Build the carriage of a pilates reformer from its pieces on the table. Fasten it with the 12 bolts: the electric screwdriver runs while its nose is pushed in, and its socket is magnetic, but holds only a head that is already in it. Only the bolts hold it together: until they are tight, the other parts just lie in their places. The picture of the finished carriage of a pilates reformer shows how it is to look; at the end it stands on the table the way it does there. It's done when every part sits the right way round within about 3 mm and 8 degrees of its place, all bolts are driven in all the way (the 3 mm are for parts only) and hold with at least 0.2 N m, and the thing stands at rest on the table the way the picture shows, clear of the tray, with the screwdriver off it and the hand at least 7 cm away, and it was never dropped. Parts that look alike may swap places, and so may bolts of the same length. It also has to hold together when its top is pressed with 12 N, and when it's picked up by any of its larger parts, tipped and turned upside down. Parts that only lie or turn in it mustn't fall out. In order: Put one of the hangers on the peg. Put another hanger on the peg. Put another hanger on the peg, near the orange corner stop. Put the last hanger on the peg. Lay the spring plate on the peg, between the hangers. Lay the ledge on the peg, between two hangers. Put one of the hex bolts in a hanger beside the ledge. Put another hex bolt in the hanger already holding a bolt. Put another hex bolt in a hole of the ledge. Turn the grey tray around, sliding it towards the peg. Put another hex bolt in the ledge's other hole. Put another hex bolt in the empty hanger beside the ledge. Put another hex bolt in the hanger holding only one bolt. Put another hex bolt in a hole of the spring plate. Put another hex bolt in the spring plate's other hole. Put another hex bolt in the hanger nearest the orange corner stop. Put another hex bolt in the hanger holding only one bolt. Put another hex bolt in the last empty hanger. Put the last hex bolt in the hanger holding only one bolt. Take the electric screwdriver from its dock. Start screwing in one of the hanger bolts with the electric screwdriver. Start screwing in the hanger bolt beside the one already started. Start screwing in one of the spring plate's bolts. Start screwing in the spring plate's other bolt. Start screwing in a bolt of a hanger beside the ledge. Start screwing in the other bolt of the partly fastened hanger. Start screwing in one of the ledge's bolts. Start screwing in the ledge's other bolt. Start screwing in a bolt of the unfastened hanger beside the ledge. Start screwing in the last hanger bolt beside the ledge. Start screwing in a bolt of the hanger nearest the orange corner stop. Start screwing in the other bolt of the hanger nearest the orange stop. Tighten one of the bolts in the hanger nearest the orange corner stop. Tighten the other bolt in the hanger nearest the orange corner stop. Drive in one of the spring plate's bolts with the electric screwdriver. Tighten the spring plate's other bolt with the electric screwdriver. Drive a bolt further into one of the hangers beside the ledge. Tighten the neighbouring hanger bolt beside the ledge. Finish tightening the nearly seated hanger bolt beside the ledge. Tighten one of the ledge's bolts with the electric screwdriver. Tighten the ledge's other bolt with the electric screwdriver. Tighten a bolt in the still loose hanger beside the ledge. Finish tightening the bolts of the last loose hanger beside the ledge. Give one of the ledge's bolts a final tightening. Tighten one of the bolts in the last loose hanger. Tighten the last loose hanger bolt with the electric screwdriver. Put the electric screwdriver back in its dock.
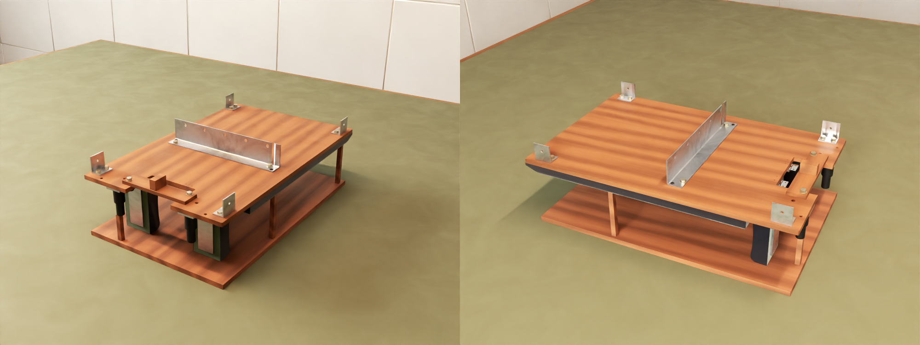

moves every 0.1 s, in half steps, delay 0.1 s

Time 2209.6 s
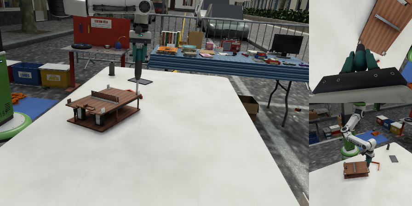C521 R486560543499600495401499486032e406502526

R500502502
R498504500
R498504498
R498504500
hold
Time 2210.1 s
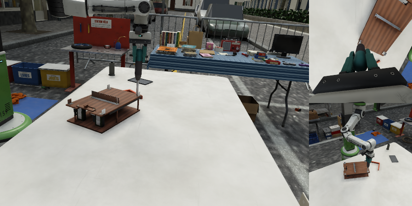C521 R486561543500600496401500486032e406503526

hold
hold
hold
hold
hold
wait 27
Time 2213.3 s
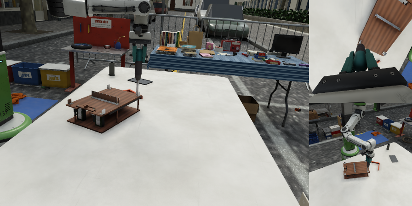C521 R486561543500600495401500486032e406503526

hold
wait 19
R498504500
R498504500500500498500
R496504499
hold
